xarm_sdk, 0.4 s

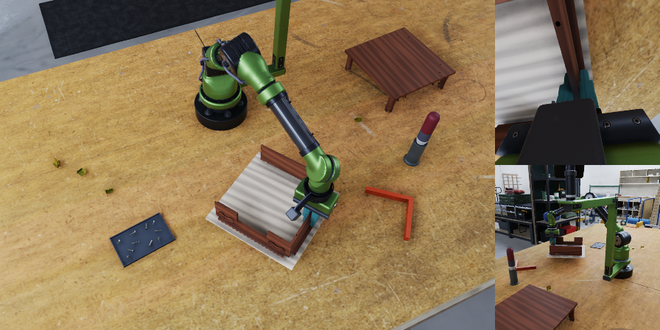R 506 43 87, 1 0 -100, 84 54 1, 11. Camera 943 -341 1097, -53 24 -81, 41 91 1
arm.set_servo_cartesian([505.6, 42.5, 86.8, 179.7, 0.2, 122.6])
arm.set_gripper_position(96)

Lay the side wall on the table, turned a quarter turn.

arm.set_servo_cartesian([469.1, 67.7, 86.6, 180.2, -0.1, 143.2])
arm.set_gripper_position(1)
